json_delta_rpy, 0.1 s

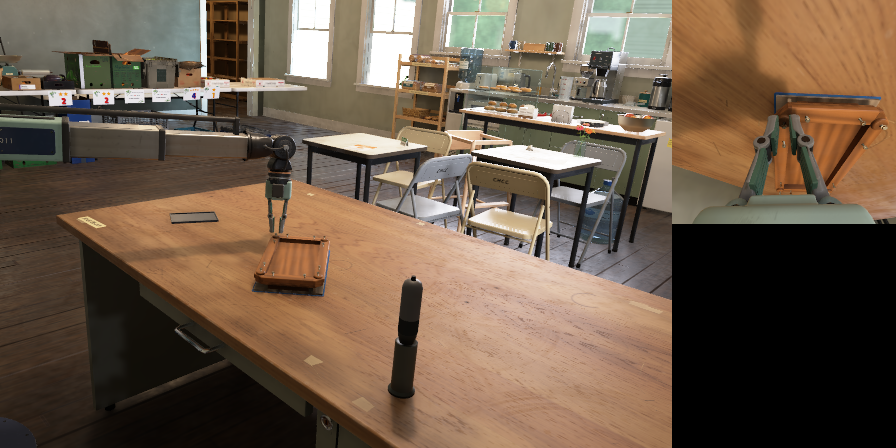R 822 -318 66, -12 -11 -99, 74 -67 -2, 13. Base. Camera -148 -1502 578, 68 66 -31, 71 -70 6

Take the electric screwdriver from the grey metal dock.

{"arm": {"position": {"x": 0.0, "y": 0.1, "z": 7.5}, "rotation": {"roll": -0.1, "pitch": -0.5, "yaw": 0.0}, "grip": 0.10}}
